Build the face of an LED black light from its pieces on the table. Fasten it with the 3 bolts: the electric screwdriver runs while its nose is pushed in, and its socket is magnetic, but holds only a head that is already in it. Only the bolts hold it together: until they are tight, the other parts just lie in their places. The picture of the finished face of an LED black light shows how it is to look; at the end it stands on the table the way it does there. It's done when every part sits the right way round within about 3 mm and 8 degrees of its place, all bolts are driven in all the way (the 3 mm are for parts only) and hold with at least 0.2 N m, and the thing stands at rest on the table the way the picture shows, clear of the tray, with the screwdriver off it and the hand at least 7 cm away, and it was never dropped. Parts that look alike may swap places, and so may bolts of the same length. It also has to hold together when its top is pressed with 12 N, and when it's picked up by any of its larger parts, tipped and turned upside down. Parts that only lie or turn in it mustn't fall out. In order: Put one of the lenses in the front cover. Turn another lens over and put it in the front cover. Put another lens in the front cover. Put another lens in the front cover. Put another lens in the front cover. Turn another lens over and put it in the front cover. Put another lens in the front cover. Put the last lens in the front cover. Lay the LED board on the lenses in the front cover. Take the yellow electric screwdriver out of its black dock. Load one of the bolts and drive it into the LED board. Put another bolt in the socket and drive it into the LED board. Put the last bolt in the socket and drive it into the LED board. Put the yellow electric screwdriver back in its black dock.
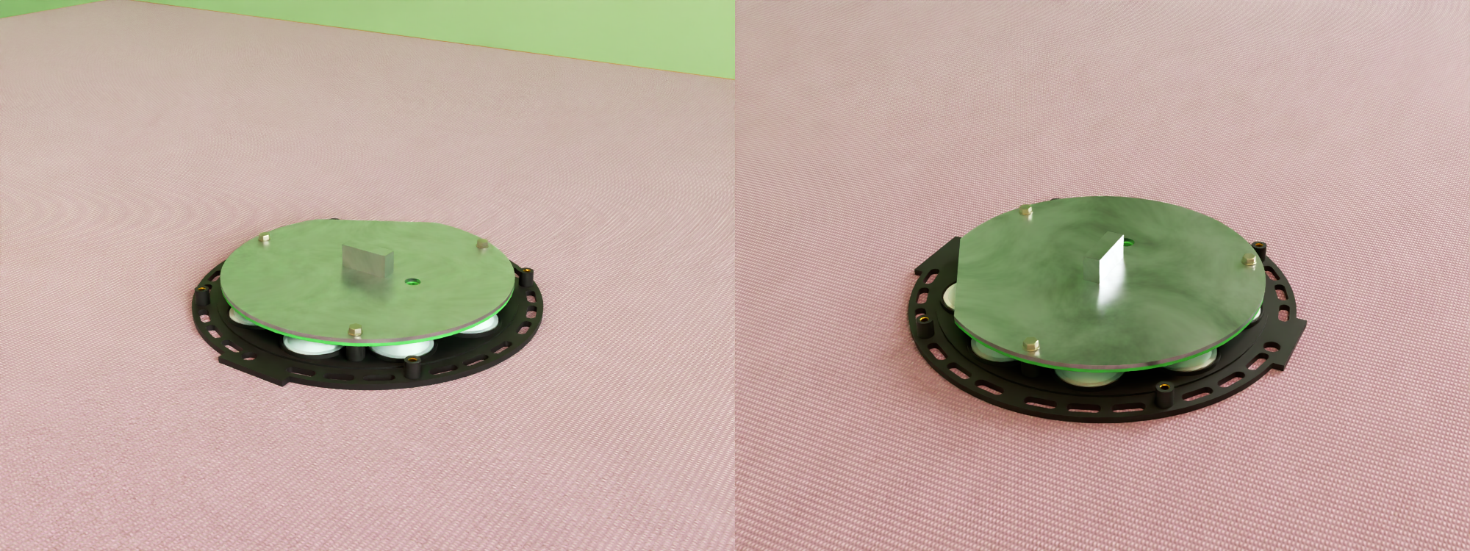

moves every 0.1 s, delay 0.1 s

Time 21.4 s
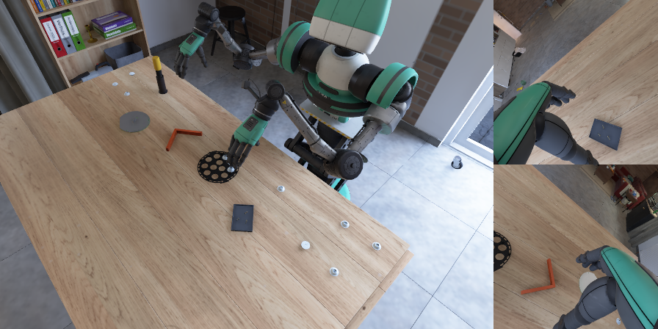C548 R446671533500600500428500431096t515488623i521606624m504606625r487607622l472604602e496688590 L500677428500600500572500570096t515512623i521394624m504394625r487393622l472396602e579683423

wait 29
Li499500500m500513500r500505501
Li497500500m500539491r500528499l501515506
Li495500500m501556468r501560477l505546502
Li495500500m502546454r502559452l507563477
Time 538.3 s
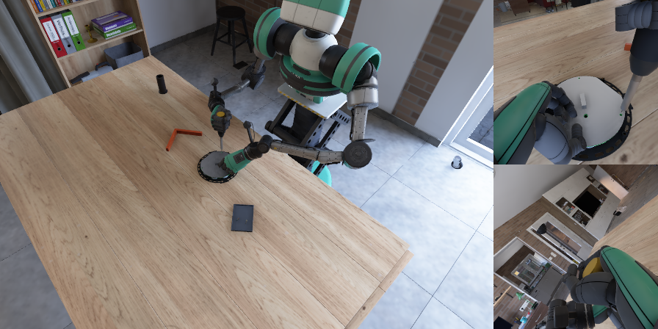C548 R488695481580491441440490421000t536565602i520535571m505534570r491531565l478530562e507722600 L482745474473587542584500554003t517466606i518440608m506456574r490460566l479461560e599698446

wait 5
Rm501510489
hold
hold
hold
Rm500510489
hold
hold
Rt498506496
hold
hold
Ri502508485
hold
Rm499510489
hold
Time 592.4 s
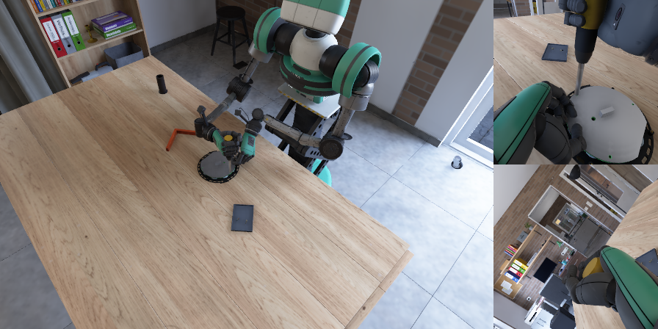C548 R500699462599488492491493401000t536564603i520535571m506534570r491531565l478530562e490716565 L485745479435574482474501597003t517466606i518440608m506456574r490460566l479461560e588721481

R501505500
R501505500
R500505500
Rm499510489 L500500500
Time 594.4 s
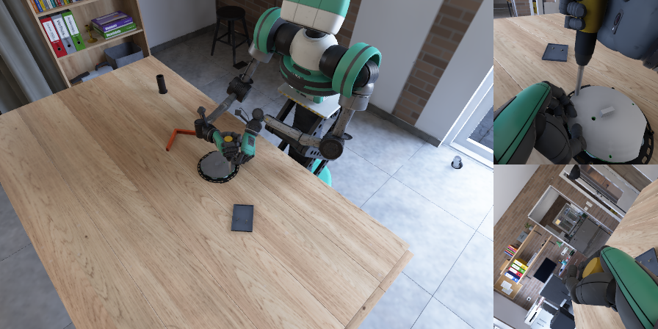C548 R500700462599488492491493401000t536564603i520535571m505534570r491531565l478530562e491716565 L485745479435574482474501597003t517466606i518440608m506456574r490460566l479461560e588721481

R501504500
hold
hold
R501504500
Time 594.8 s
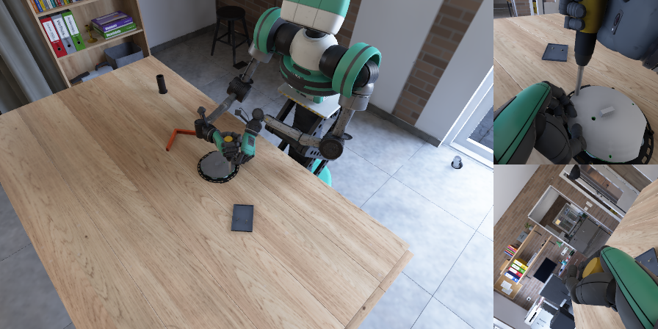C548 R500700462599488492491492401000t536564603i520535571m505534570r491531565l478530562e491716565 L485745479435574482474501597003t517466606i518440608m506456574r490460566l479461560e588721481

Rm500510489
Rr499512487l500511485
hold
hold
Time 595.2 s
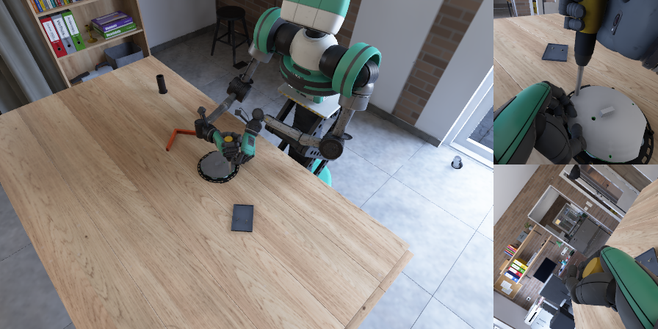C548 R500700462599488492491492401000t536564603i520535571m505534570r491531565l479530562e491716565 L485745479435574482474501597003t517466606i518440608m506456574r490460566l479461560e588721481

hold
R500504500
hold
hold
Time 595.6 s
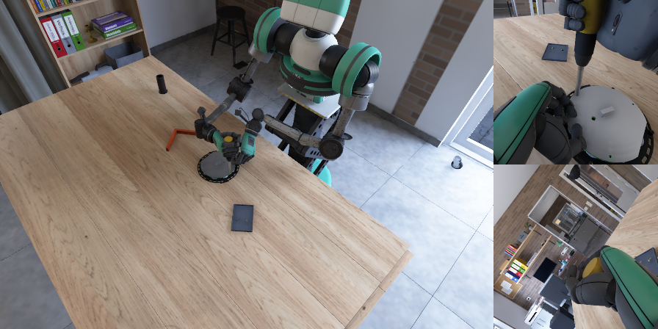C548 R500700462599488492491492401000t536564603i520535571m505534570r491531565l479530562e491716565 L485745479435574482474501597003t517466606i518440608m506456574r490460566l479461560e588721481

hold
hold
hold
R501504500
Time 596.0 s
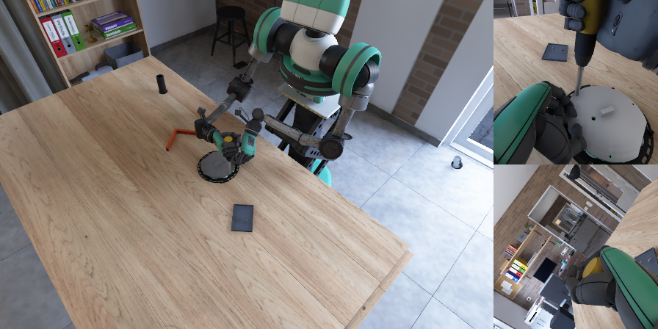C548 R500700462599488492491493401000t536564603i520535571m505534570r491531565l479530562e491716565 L485745479435574482474501597003t517466606i518440608m506456574r490460566l479461560e588721481

Rr498512487
R500504500
R500504500
hold
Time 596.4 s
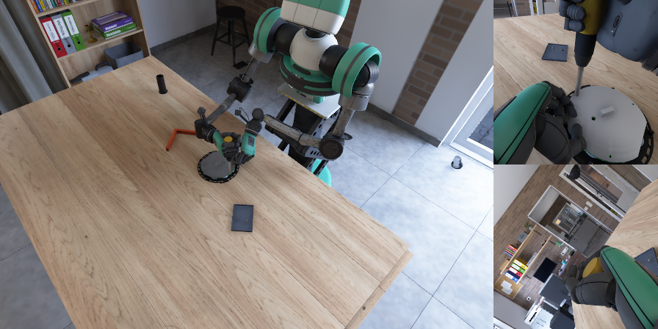C548 R500700462599488492491493401000t536564603i520535571m505534570r491531565l479530562e491716565 L485745479435574482474501597003t517466606i518440608m506456574r490460566l479461560e588721481

hold
Ri501509485
hold
Rr499513488
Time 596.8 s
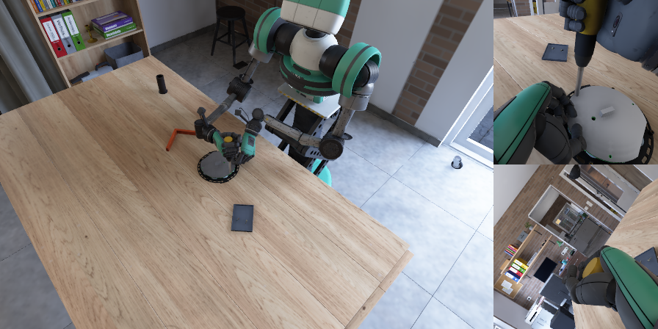C548 R500700462599488493492493401000t536564603i519535571m505534570r491531565l479530562e491716565 L485745479435574482474501597003t517466606i518440608m506456574r490460566l479461560e588721481

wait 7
Rl499511485
R500503500501500499500 L500501500
R500501500501500500500 L500503500
R500501500i502508485 L500503500
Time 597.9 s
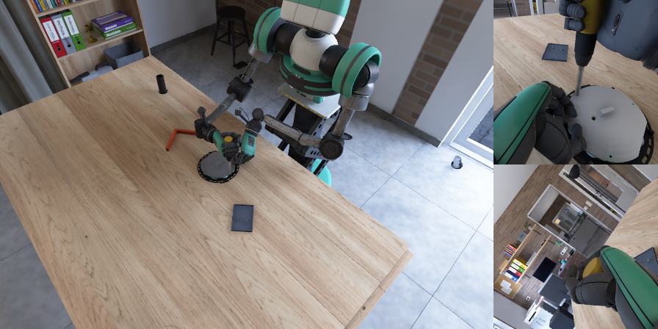C548 R500700462599489492492493401000t536564603i519535571m505534570r491531565l478530562e490716565 L485745479435574482474501597003t517466606i518440608m506456574r490460566l479461560e588721481

R500501500 L499502499
hold
L500500500
Le499499497
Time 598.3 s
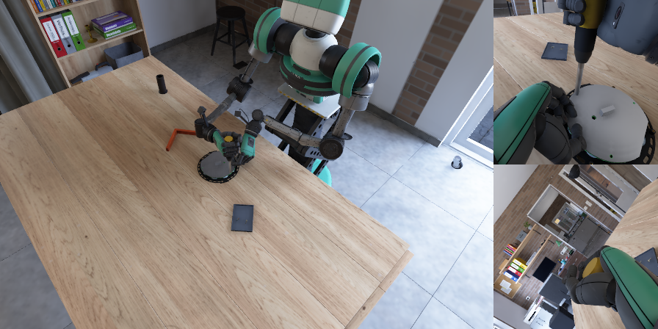C548 R500700462599489492491493401000t536564603i520535571m505534570r491531565l478530562e490716565 L485746478435574482474501597003t517466606i518440608m506456574r490460566l479461560e588721481

hold
hold
hold
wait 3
R500501500l500511484 L500501500
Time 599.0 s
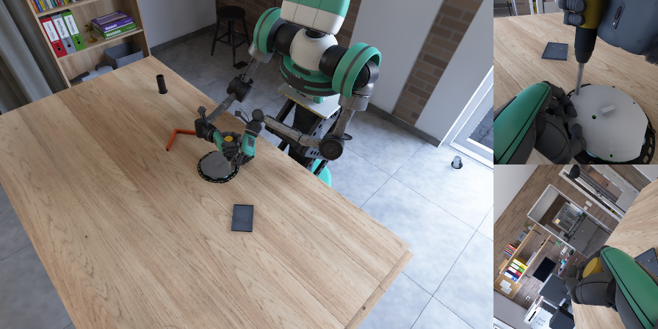C548 R500700462599489492491493401000t536564603i520535571m505534570r491531565l478530562e490716565 L485746479435574482474501597003t517466606i518440608m506456574r490460566l479461560e588721480

R499500500 L500502500
L500503500
L501504501
L501504500
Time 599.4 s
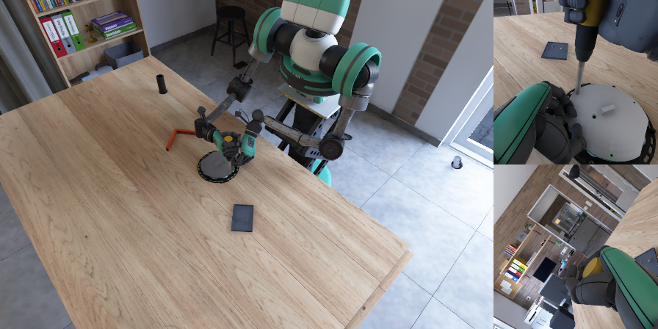C548 R500700462599488492491493401000t536564603i520535571m505534570r491531565l478530562e490716565 L485746479435574482474501597003t518466606i518440608m506456574r490460566l479461560e588721480

L500504500
Lt499500501
Li499500501
hold
Lt498501501
hold
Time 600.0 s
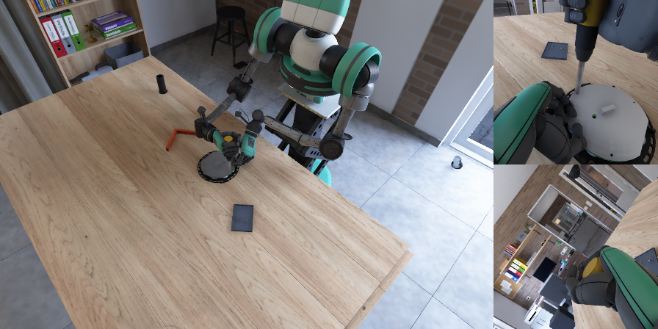C548 R500700462599488492492493401000t536564603i520535571m505534570r491531565l478530562e490716565 L485746479435574482474501597003t518466606i518440608m506457574r490460566l479461560e588721480

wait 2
R499500499
R499499499 Lt498501501
Rr498512487
R499499500500500500500
Rm501510489
Lt497501501
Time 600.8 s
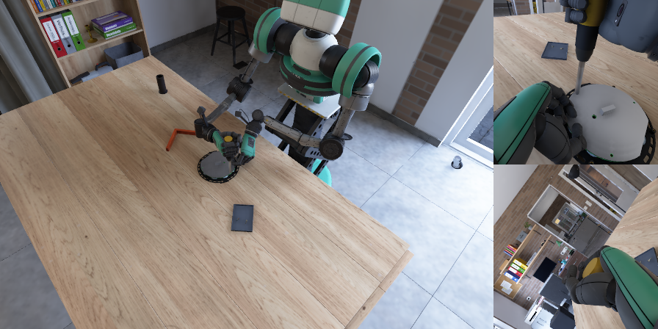C548 R500700461599488492492493401000t536564603i520535571m505534570r491531565l478530562e490716565 L485746479435574482474501597003t518466606i518440608m506457574r490460566l479461560e588721480

hold
Rm500510489 Li499499501
hold
hold
Rr499512487 Lt497502501
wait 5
Li499499502
Lt497502502
hold
Rm499510489 Li499499501
Rl499510484
hold
Rr499513488
Lt497503501
Li499498501
Rm500510489l500511484
hold
hold
hold
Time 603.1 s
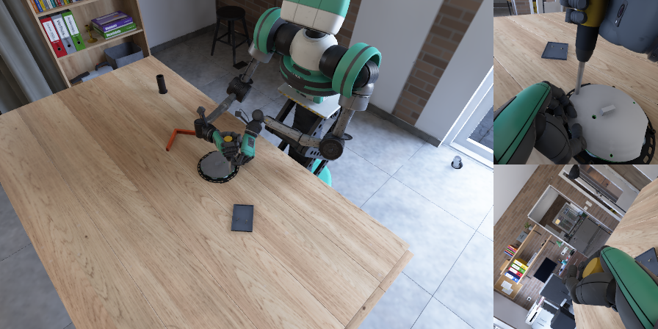C548 R500700461599487492491493401000t536564603i520535571m505534570r491531565l478530562e490716565 L485746479435574482474501597003t518466606i518440608m506457574r490460566l479461560e588721480

Li499498501
Rl500511484 Lt497502501
hold
Lt497502500
Rm501510489
Li499498501
Lt499501501
Lt500500501i500502499r500500499l500500499
Lt501497499i501504498m500500498r500500497l500500498
Lt501496499i501505498m500500497l500500497
Lt500497499m500500497r500500497
Rm500510490r499512487 Lt499499500i500500501m500500497r500500497l501500497
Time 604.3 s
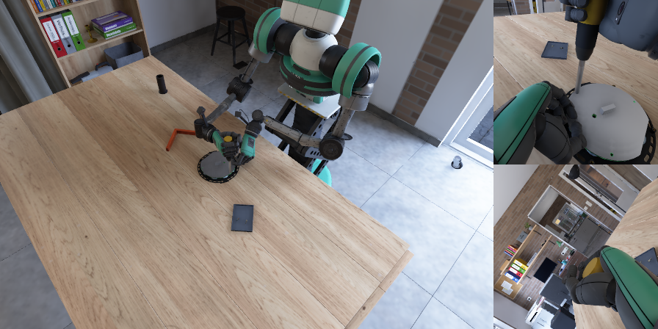C548 R500700461599487492491493401000t536564603i520535571m506534570r491531565l478530562e490716565 L485747479435574482474501597000t519463604i519444606m506457571r490460564l479461557e588721480

Lt499501501m500500497r500500497
Li499498501m500500497l500499498
Li499497501r500499499
Rm499510489 Li499497502m500500501r500499500
Lt499502502m500500502r500499501l500500502
Li499497502m500500503r500500502
Lr500500502l500501502
R500499500 Lt499503501m500500502r500500502l500501502
R500498500 Lm500500502
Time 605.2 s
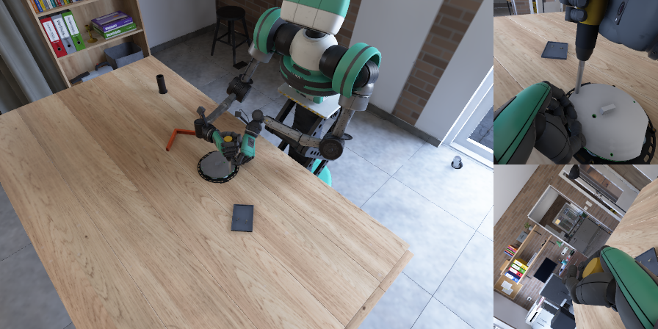C548 R500700461599487492491493401000t536564603i520535571m505534570r491531565l478530562e490716565 L485747479435574482474501597000t519464605i519443606m506457571r490459563l479461558e588721480

Lr500500501
R501497500m500510489 Lr500500501
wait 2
R501497500 Lm500500501
hold
R501496500 Ll500500501
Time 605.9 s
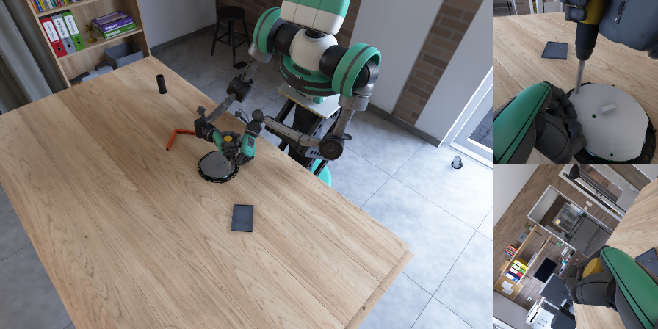C548 R500699461599487492491493401000t536564603i520535571m505534570r491531565l478530562e490716565 L485746479435574482474501597000t519464605i519443606m506457572r490459564l479461558e588721480

R500496500
R500497500m501507491r499510489l501509484
R500496501i501507490r498512492l501511487
R500493501m500509493
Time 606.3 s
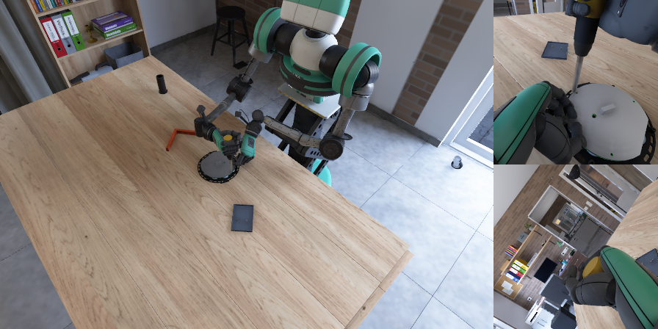C548 R500698462599488492491493401000t536563603i520536567m506535567r491531561l478530559e490715565 L485746479435574482474501597000t518465605i519442606m506457573r490459564l478461559e588721480

R500483500500500501500i501508490 L500498500i499498501r500500501
R500470499l502511487 L500489500t499503501i499496501m500500501
R498459500 L499479498t499503501i499496501r500501501
R497452502t499502499m500509493r498512493 L499475493t500503501l500500501
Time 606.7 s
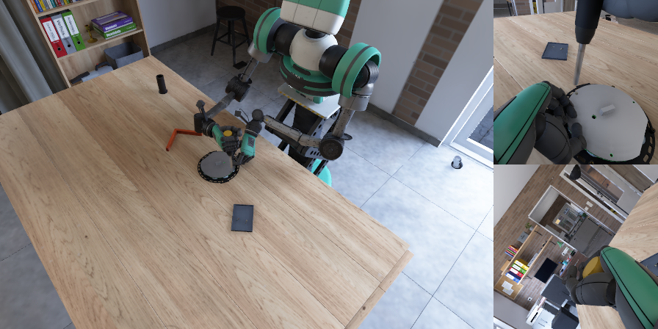C548 R500690461599488492492493401000t535563603i520537567m506536567r491531562l478530560e488715565 L485745479436574482474501597002t518466606i518440607m506457573r490459565l478461559e588721480

R492455505500503501500l501511488 L500479479499504499500r500500501e503493481
R484464509500508501500i500508491e486493511 L500488461498510497500t500501500
R475476512500512500500 L499495450497514496500
R469487514500516500500m500509493r498512493 L499499447497515497500
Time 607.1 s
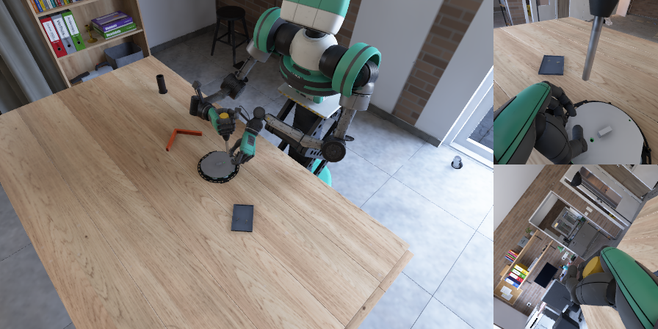C548 R496672463598489487486493401000t535563603i520537567m506536567r491532562l478531560e483711566 L485737469436576486481503598006t518469607i518438608m506457574r490460566l478461560e589718473

R463493517500518501500 L501499446497515497500
R458495520499518501500 L503498446497515497500e524478466
R457496520499518501500 L503498453497515496500
R459497518500517501500 L504500464497516496500
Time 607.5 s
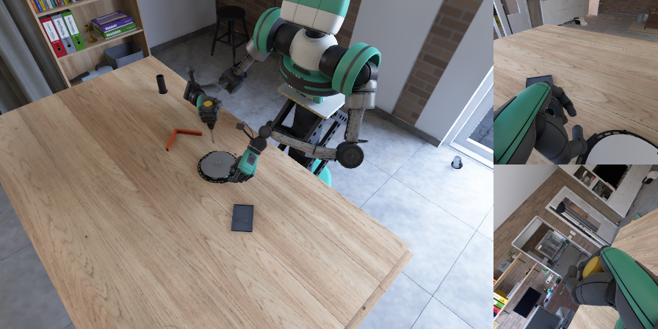C548 R480668469592489462462493408000t535563603i520537568m506536568r491532562l478531560e481712578 L485736447438579496504507600006t518469606i518438608m506457574r490460566l478461560e600710458

R461496517500518501500 L505500474496517496500
R462496516500518501500l502511488 L506499479496517496500
R464497516500518501500 L506499483496518496500
R466498516500516500500e500497520 L505499484496518496500e511477482
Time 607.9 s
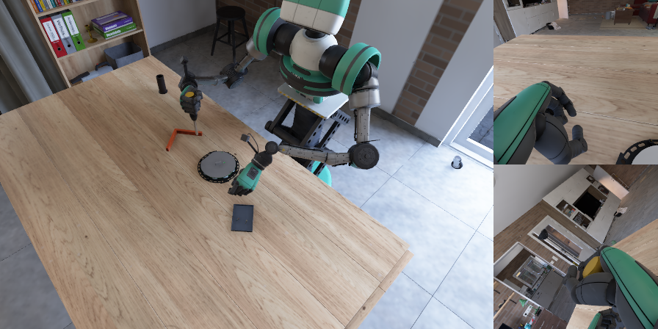C548 R459667476577490437436492424000t535563603i520537568m506536568r491532562l478531560e481712590 L488736433445583508532512594006t518469606i518438608m506457574r490460566l478461560e609700448

R472498513500513500500r499512493 L504499483496518495500
R480497509500509501500 L504499483497518495500
R490497505500505501500 L505500484497518496500
L506499484496518496500
